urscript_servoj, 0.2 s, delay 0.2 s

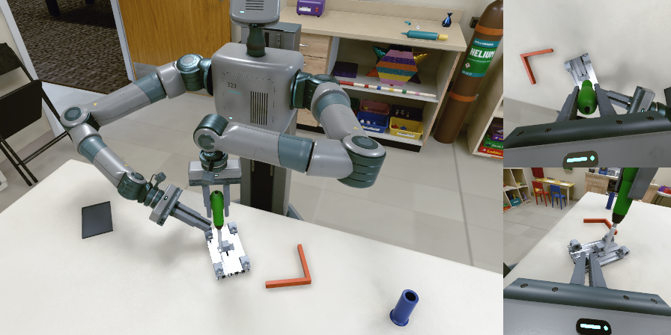R joints 72 46 -95 113 -55 30 -64, 494 -4 63, -11 88 -46, 99 12 0, 8. L joints 96 26 -84 109 -82 96 -71, 541 65 197, 0 0 -100, 43 -90 0, 36. Torso joints 612. Base. Camera 1135 379 889, -73 -27 -63, -35 94 1
servoj([1.2506, 0.8069, -1.6631, 1.9700, -0.9563, 0.5247, -1.1194]) # right
rq_move(238) # right
servoj([1.6829, 0.4468, -1.4667, 1.8958, -1.4293, 1.6773, -1.2365]) # left
rq_move(183) # left
set_torso([0.612])
set_base([0.000, 0.000, 0.0000])

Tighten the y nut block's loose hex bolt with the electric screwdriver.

servoj([1.2504, 0.8047, -1.6696, 1.9646, -0.9620, 0.5272, -1.1179]) # right
rq_move(237) # right
servoj([1.6945, 0.5024, -1.4459, 2.0144, -1.3967, 1.6837, -1.1697]) # left
rq_move(202) # left
set_base([0.000, 0.000, -0.0002])
